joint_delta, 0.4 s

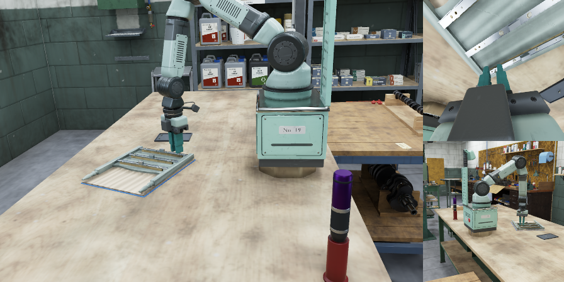R joints 12 50 14 122 -53 14 -1, 384 -39 812, -1 -2 -100, 76 -64 0, 17. Camera 81 1213 1284, 13 -93 -33, -99 -12 -5

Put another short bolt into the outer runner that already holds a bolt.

R510493489514497476503494
